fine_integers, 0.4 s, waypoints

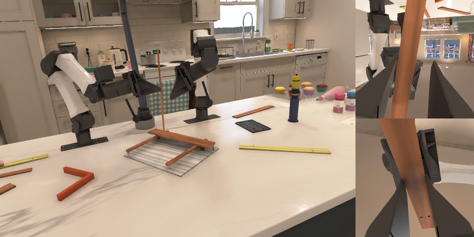R 291 -14 238, 34 92 19, -91 37 -18, 26. L 324 32 208, -26 -88 -39, 91 -36 20, 45. Camera 1169 -317 412, -88 38 -30, 41 91 -7
29101,-1385,23761,-9250,10895,8582,2566,32400,3177,20804,18377,10843,-10262,4500

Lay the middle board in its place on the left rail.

29116,-1389,23760,-9249,10896,8581,1566,30945,688,19121,18363,10842,-10474,4509
